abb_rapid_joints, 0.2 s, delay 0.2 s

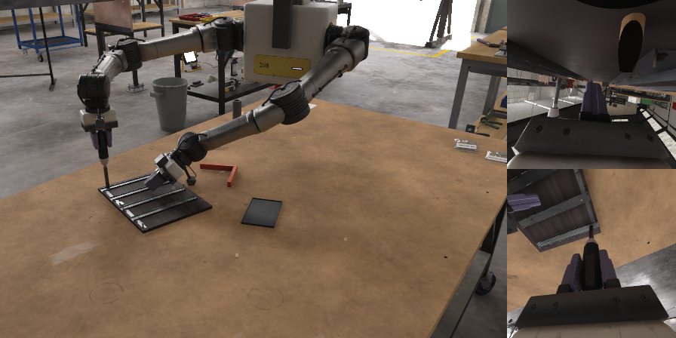R joints 77 50 -81 75 82 -88 -26, 604 -400 168, -1 -1 -100, 77 -64 0, 27. L joints 71 -14 -113 55 27 -27 -107, 577 -258 41, 56 -57 -60, 72 70 0, 0. Torso joints 319. Base. Camera 1666 468 705, -85 -31 -43, -35 94 2
T_ROB_R: MoveAbsJ [77.0,50.4,-80.9,75.1,82.3,-87.7,-26.0], vmax, fine, tool0;
T_ROB_R: g_MoveTo 27.0;
T_ROB_L: MoveAbsJ [70.8,-14.2,-113.4,55.1,26.9,-27.3,-107.2], vmax, fine, tool0;
T_ROB_L: g_MoveTo 0.0;
Set_torso [318.6];
Set_base [0.0,0.0,0.0];

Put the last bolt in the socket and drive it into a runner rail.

T_ROB_R: MoveAbsJ [76.8,50.6,-81.1,75.4,81.8,-87.3,-25.7], vmax, fine, tool0;
T_ROB_R: g_MoveTo 0.2;
T_ROB_L: MoveAbsJ [70.8,-14.2,-113.4,55.3,26.8,-27.4,-107.1], vmax, fine, tool0;
